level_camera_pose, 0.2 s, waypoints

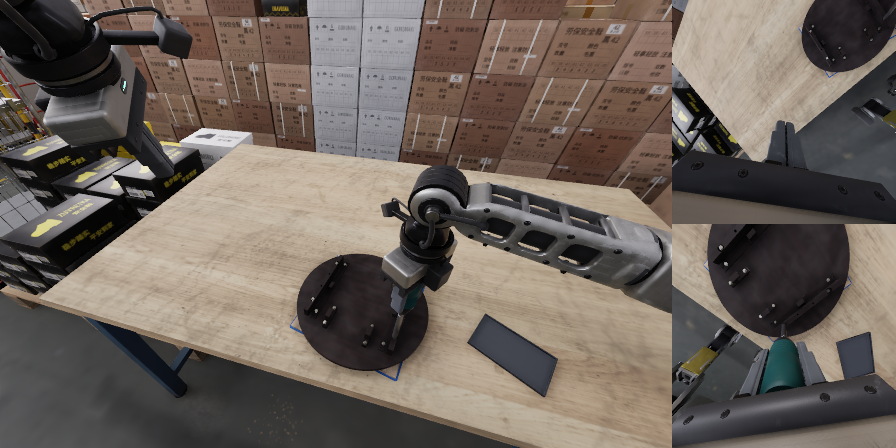R 122 388 266, -1 100 1, 79 0 61, 36. L -226 162 310, -1 93 37, 26 36 -89, 0. Base. Head 11 40. Camera 569, 0 64 77, 100 0 0
R530597316499600501579500561036 L444540328499593537526536411000 B500500500 E500500

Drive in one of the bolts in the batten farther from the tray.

R531591316499600501579500561026 L444540327499593538526537411005
